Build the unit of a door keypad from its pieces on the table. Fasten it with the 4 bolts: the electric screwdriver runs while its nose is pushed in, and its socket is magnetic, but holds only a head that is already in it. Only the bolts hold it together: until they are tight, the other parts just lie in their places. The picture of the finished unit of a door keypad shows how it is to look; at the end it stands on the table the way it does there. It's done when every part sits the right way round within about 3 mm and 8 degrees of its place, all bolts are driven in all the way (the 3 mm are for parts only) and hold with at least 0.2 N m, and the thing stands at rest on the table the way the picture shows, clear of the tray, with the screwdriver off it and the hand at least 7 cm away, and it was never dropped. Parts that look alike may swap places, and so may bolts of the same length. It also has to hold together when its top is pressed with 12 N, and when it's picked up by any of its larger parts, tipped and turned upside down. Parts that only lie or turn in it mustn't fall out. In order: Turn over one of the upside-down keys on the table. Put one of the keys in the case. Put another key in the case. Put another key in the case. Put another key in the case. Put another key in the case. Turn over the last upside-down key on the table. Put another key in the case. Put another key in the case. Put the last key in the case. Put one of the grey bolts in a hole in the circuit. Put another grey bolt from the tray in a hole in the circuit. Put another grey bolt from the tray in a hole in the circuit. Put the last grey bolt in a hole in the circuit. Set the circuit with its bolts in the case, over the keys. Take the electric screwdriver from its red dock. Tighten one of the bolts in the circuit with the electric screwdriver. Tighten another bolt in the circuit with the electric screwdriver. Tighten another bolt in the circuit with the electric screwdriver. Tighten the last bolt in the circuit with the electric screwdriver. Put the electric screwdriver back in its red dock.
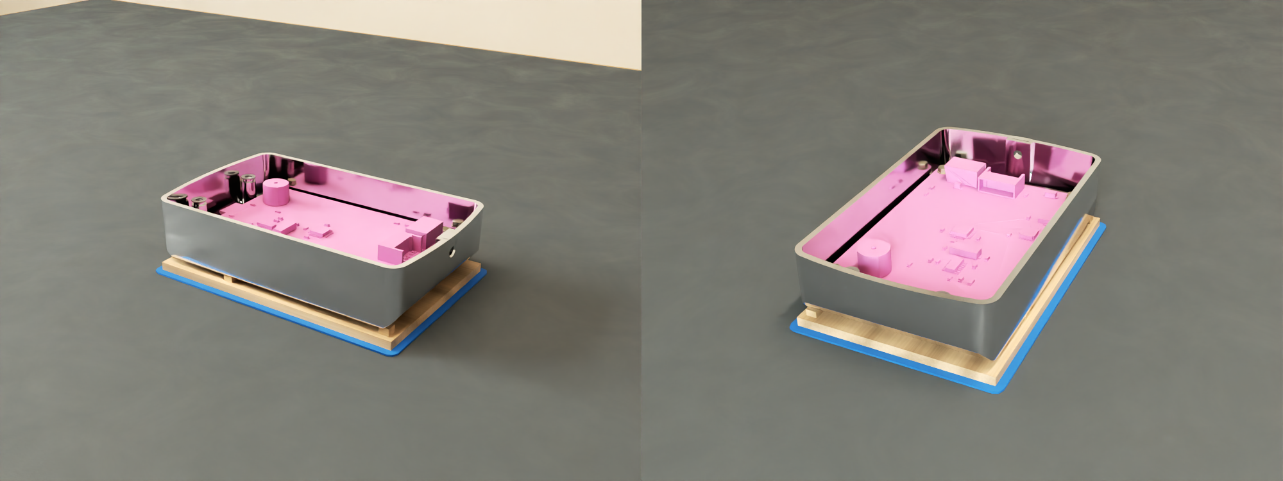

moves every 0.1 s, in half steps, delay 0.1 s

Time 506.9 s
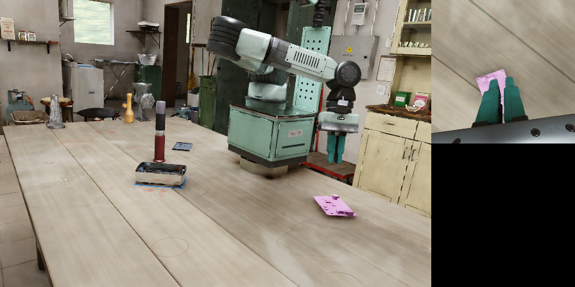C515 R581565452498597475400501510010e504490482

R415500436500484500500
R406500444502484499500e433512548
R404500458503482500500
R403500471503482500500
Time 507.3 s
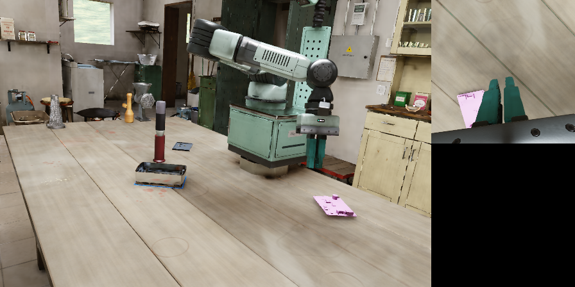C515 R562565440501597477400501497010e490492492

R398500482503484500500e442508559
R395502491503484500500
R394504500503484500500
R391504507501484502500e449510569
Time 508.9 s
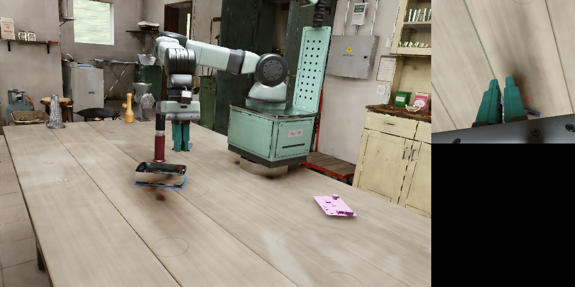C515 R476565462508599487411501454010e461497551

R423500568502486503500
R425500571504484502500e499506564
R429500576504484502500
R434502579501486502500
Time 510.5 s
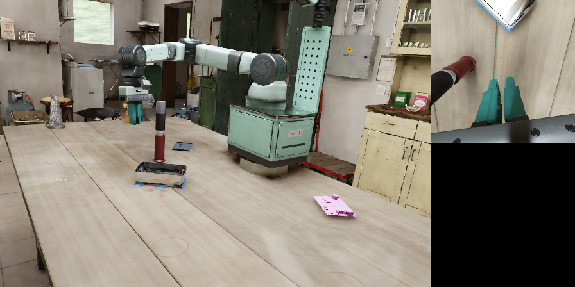C515 R432566539506600495438500421014e476500608

R497496606502484503500e547498562
R506498604502484503500
R521498601501484502500
R532498600503484500500e565496564
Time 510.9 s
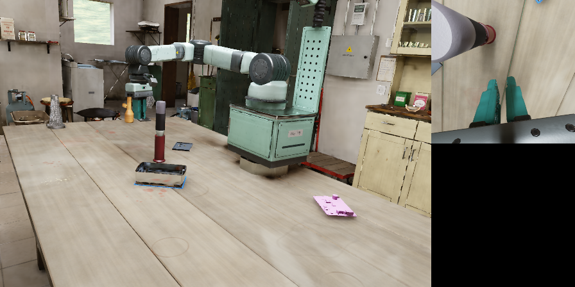C515 R434565561504600497448500414014e487499622

R544498592503484500504
R556498585502484503503
R566498581502486503500e588496560
R572498576501486502500
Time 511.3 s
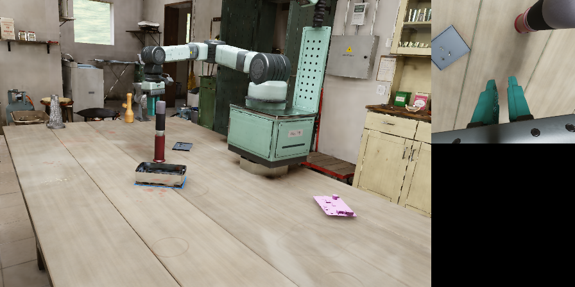C515 R445565580502600499458500409017e504498635

R577498573501486502500e595498550
R579500572501488502504
R575510570501488502500e600506536
R571526567500488500505
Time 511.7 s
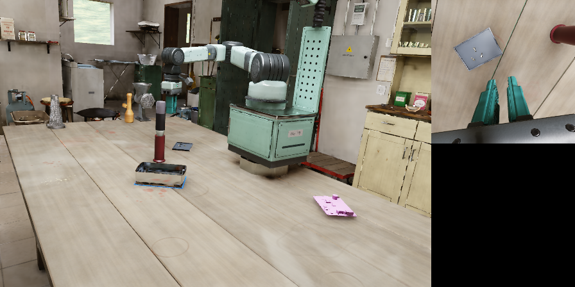C515 R462566595500600500468500405021e526498645

R558552557500490500500
R544576545501492502500e559546517
R527594527
R512600513500498500500e508562504
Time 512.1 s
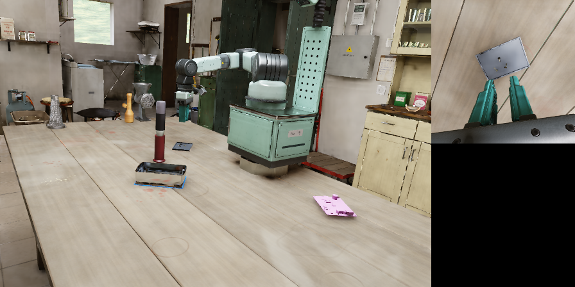C515 R472583605499600500473500404022e539506648

R503600508e497564500
R500588503
R500564500e492542496
R500536500
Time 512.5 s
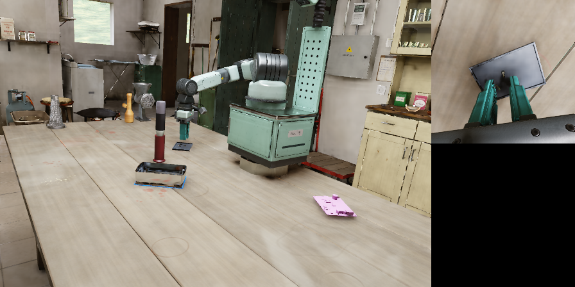C515 R472600605500600500474500404022e538518648

R500516500
hold
R500500500
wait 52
R500500500501500502503
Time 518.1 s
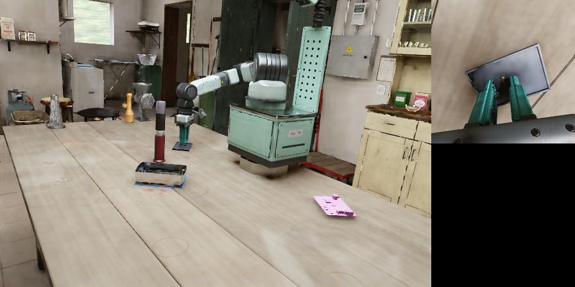C515 R472601605499600500474500404022e538519648

R499500498504500509500
R498502497505500521492
R496500498508498536500e560522504
R496498501512498543487
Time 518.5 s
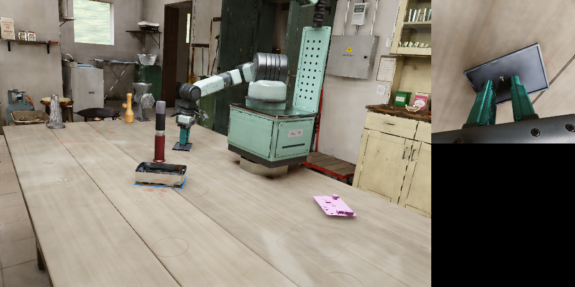C515 R472601605484599504474500403018e545521648

R497506500508500536500
R497514500506500523500
R499512498
R500506500
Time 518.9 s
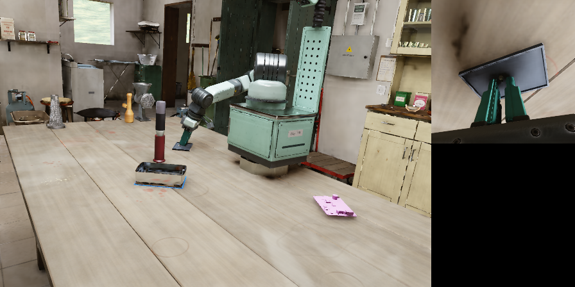C515 R471603605467594509474501403012e553527648

R500506500e506510498
R500506500
hold
hold
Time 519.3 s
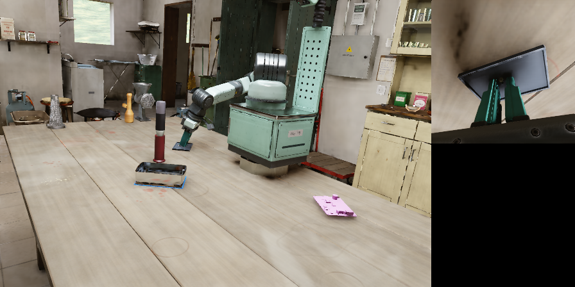C515 R471603605467594509474501403012e553528648

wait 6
R500504500500500500495
hold
hold
R501504502500500500497
hold
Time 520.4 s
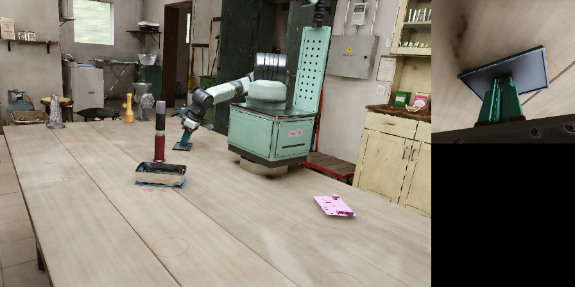C515 R471603605466594509474500403006e554528648

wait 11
R500502500
R498494501
R500486500500494500500
R500484497500480500500e504472505
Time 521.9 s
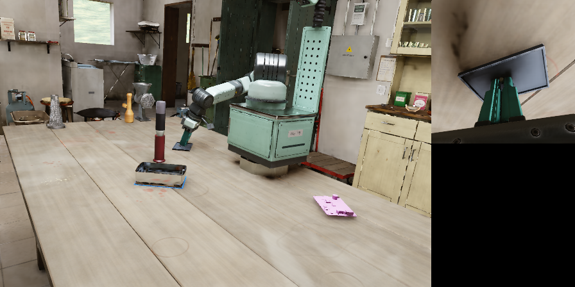C515 R471601605466594508478500402006e554526648

R500490497500466500500
R499502498500466500500e504472505
R499508498500472500500
R500512497500484500500
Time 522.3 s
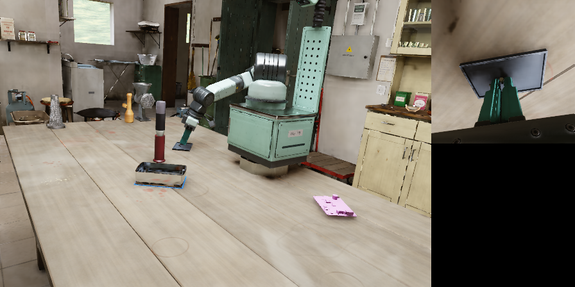C515 R471602604465594500500500400006e554520649

R502512499e502506499
hold
hold
hold
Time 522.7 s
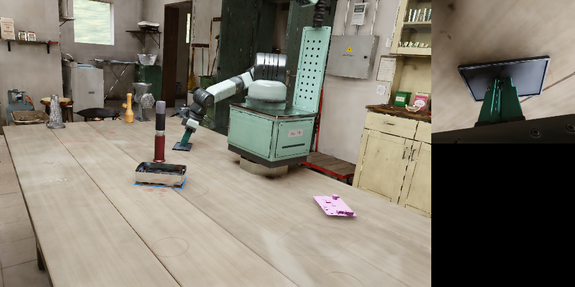C515 R471603604465594500501500400006e554521649

R500500500500500500506
hold
hold
hold
R500498500
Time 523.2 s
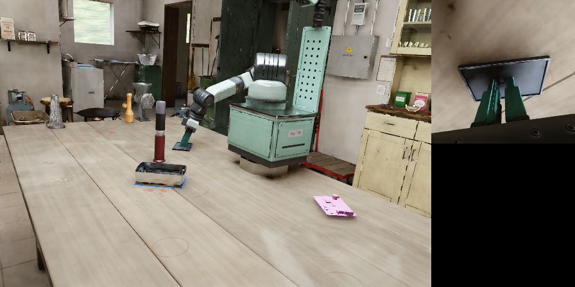C515 R471603604465594500501500400012e554521649

R500492500499500498500
R500486500500500493504
R501490502500500480500e455470503
R503496500501500467508
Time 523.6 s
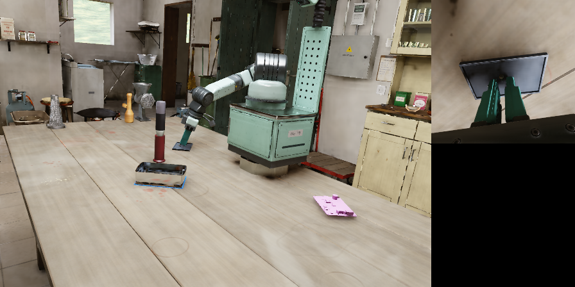C515 R471601604472596500501500400016e550517649

R503498500500500463500e420464496
R504500499500500463500
R503500498499500471500
R502500499500500483500
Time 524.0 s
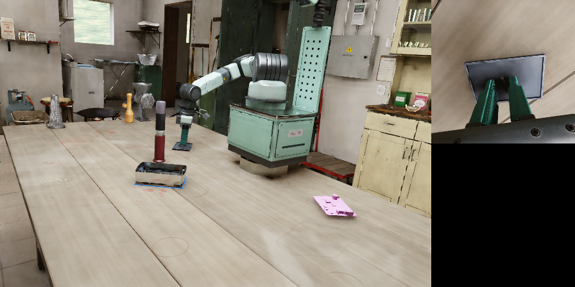C515 R472601604498600500501500400020e535511648

R500500500
R500500500500500497505
hold
hold
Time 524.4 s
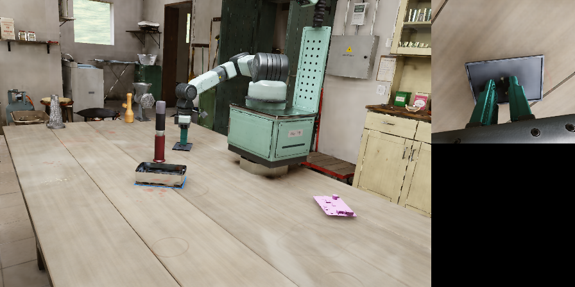C515 R472601604500600500501500400025e533510647

hold
R500500500500500500497
hold
hold
hold
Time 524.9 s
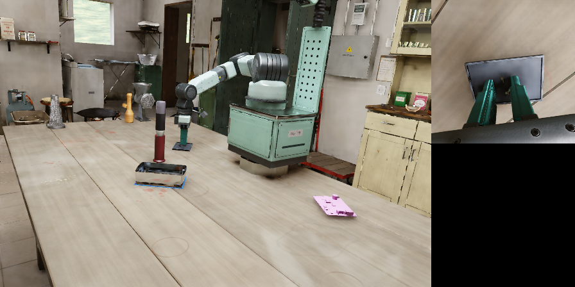C515 R472601604500600500501500400022e533510647

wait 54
R500500500501500504500
R500498500501500512500e525508504
R503498500499500523497
R501498502500500537500
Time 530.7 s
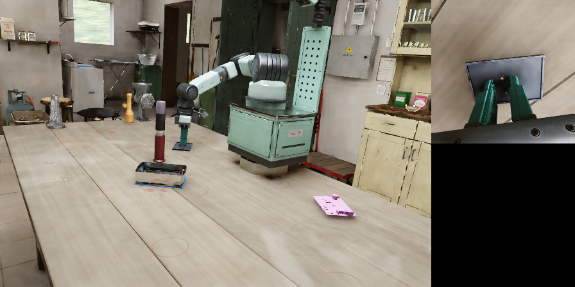C515 R472601604494600500501500400022e538511648

R500496500501500549505e606542507
R502496499499502557500
R499494498497502561497e648586480
R500494500499500564500e651588463
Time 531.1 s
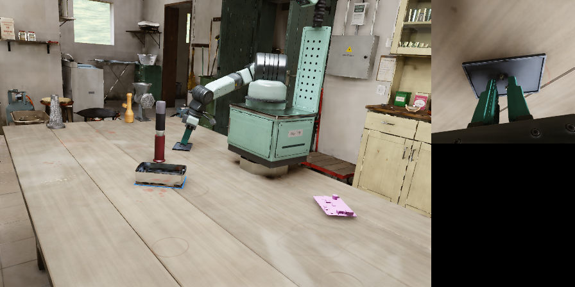C515 R472600604459591500500500400014e564524647

R498492501500500562500e632572454
R500492500500500559500e618566445
R500500497499500547500e590560447
R500512497500500527500
